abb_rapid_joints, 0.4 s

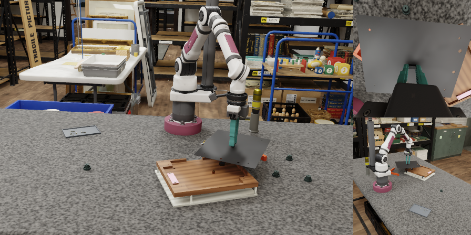R joints -24 36 94 -14 58 -60, 392 183 113, 0 1 -100, 93 -36 -1, 17. Camera 1596 27 608, -94 -3 -33, -5 100 4
MoveAbsJ [-24.4,36.1,94.4,-14.3,58.4,-60.4], vmax, fine, tool0;
g_MoveTo 17.4;

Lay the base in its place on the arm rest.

MoveAbsJ [-18.7,39.0,89.0,-15.6,61.4,-49.6], vmax, fine, tool0;
g_MoveTo 0.4;
